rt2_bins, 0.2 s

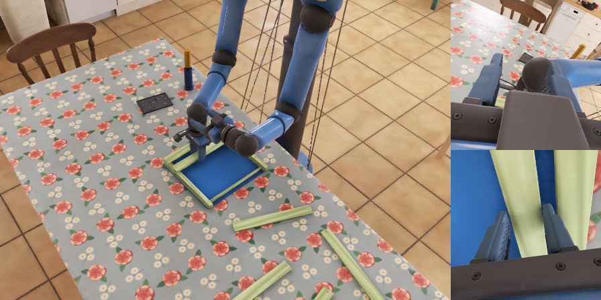R 473 65 46, 2 1 -100, 8 -100 0, 42. L 508 146 331, 14 -98 -13, -97 -16 18, 58. Base. Camera 1136 1106 1414, -41 -53 -74, -81 59 2

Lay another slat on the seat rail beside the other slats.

0 129 128 142 128 128 128 140 128 128 128 128 128 128 98 128 128 128
